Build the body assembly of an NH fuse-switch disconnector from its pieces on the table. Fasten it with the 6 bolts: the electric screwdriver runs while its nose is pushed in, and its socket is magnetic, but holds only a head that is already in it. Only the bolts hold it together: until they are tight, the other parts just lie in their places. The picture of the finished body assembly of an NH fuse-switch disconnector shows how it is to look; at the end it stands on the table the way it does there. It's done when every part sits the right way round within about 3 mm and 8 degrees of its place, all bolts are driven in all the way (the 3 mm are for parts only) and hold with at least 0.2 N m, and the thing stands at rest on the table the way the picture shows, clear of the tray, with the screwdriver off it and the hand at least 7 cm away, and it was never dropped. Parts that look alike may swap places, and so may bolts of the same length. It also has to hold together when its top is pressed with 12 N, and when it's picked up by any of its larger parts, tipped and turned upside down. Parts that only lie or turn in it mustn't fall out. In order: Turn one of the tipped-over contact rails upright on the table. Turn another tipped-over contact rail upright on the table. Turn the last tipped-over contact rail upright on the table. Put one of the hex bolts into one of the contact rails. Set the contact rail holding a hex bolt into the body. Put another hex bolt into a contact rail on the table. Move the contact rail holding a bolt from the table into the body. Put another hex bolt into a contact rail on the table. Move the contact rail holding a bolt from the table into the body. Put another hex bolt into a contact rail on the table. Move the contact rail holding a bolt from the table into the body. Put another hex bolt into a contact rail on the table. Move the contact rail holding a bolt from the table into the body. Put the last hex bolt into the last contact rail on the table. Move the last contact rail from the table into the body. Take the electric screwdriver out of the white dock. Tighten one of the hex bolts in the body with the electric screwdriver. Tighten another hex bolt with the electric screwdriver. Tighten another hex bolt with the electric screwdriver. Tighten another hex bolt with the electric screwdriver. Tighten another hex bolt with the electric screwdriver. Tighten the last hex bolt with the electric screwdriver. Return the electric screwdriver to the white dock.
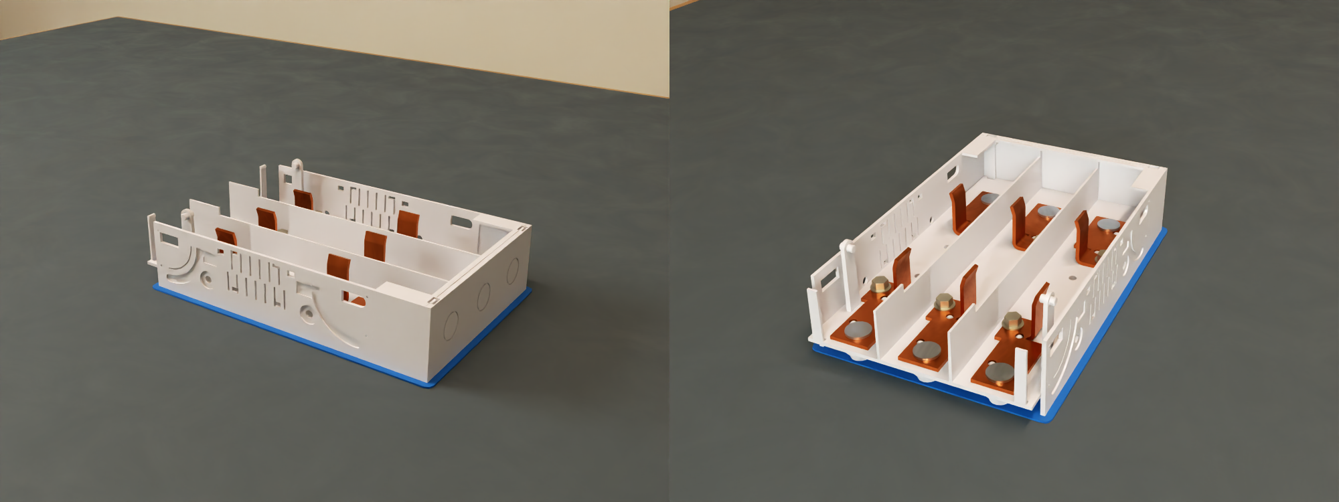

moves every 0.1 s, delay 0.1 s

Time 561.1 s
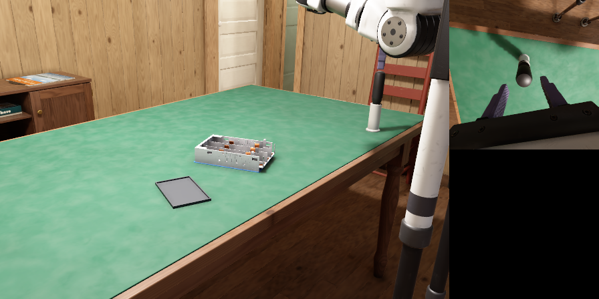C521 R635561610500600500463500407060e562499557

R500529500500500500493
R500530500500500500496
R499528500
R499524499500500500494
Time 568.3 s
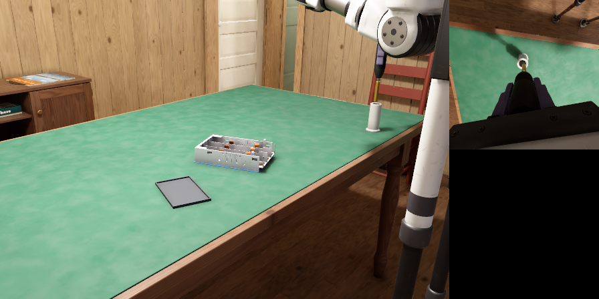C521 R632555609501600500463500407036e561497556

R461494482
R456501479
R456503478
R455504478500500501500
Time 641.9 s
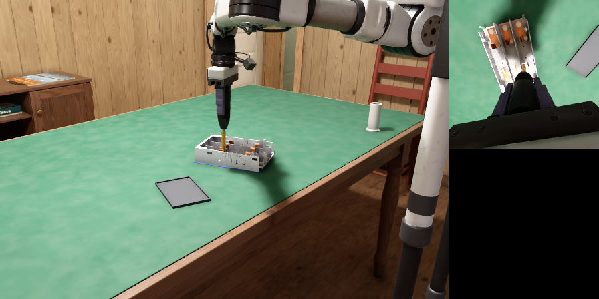C521 R499579534500600501463500407036e514503447

R500506500
hold
R501506500
hold
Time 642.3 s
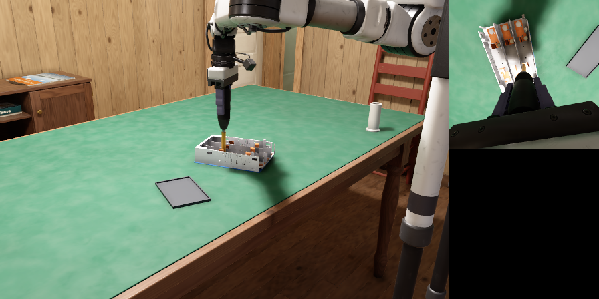C521 R499580534500600501463500407036e514503447

R500506500
R500506500
hold
hold
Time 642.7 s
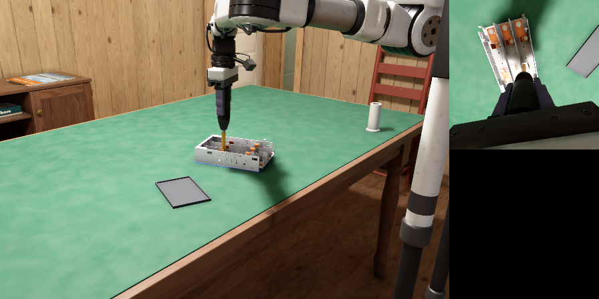C521 R499580534500600501463500407036e514504447

R500506500
hold
R500506500
hold
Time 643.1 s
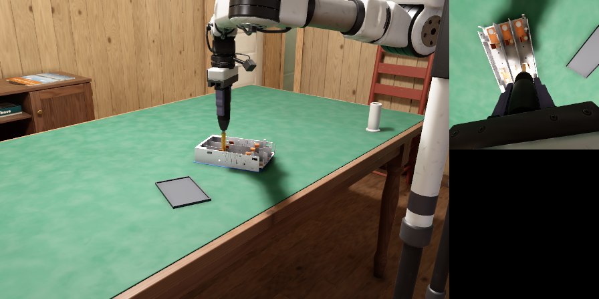C521 R499580534500600501463500407036e514504447

R501506499
hold
R500506500
R500506500
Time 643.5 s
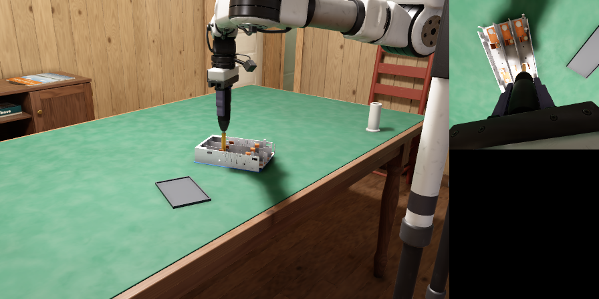C521 R500580534499600501463501407036e514504447

hold
R501507500
hold
hold
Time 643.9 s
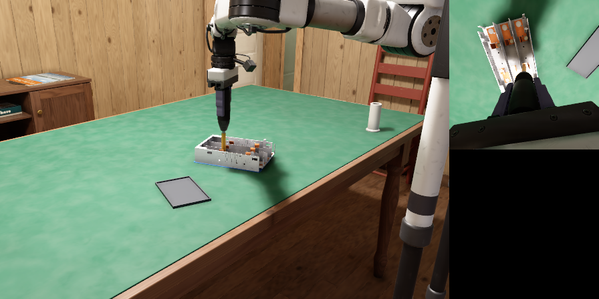C521 R499580534499600501463500407036e514504447

hold
hold
Re501497501
R500506499
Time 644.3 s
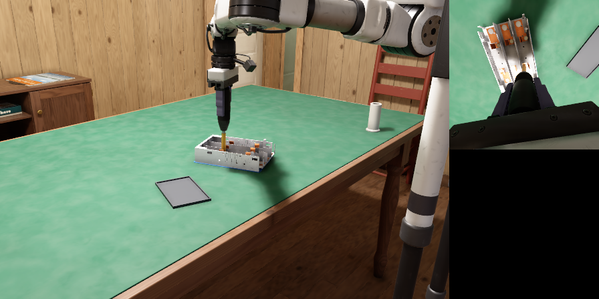C521 R499580535499600501463500407036e514504447

R500504499
R501501499
R501497499
R500495499
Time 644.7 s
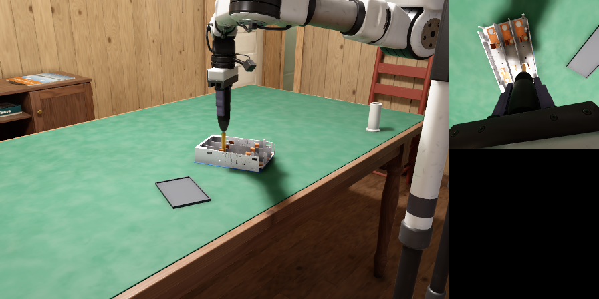C521 R499580534499600501463501407036e515502447

R500495500
R500492500
hold
hold
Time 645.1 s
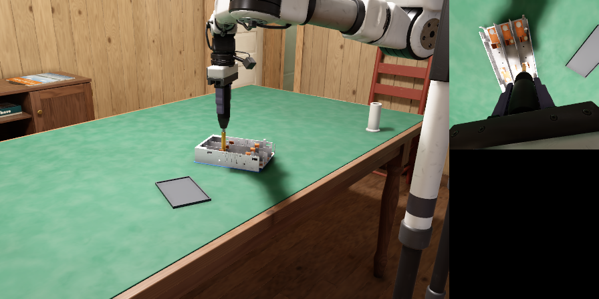C521 R499578534500600501463501407036e515501447

R500499500
hold
hold
hold
hold
